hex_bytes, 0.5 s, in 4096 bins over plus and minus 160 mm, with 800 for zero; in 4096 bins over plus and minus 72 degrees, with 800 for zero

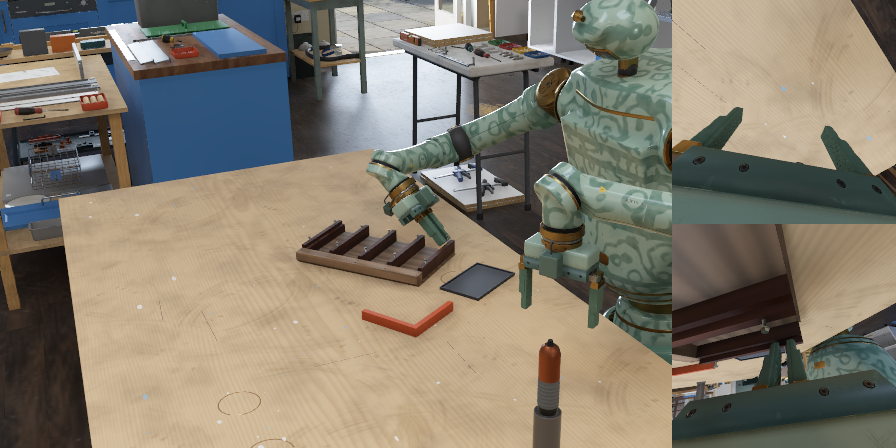R 195 788 1818, 57 71 -41, 58 0 81, 10. L 329 696 1282, 0 100 0, 76 0 -65, 110. Base. Camera 1598, -2 38 93, 100 6 0

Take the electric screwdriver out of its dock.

75B80771B8028387FEE9472186777F7FE7F4769784800800800
